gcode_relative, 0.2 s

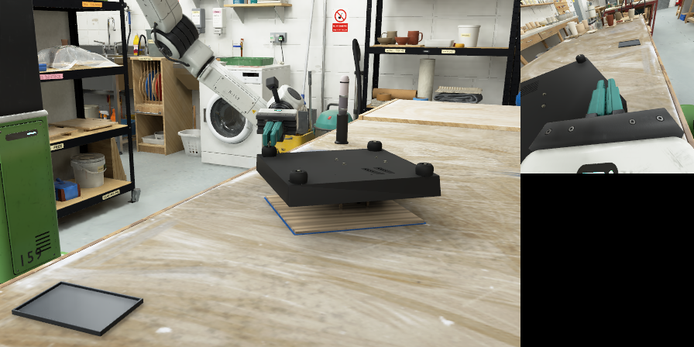R 570 201 141, 27 -93 -23, -96 -28 0, 6. Base. Camera 1117 -863 375, -46 85 -26, 88 47 0

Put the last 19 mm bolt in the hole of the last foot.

G91 G1 X-0.3 Y0.6 Z0.2 A0.0 B0.0 C0.0 S21.1
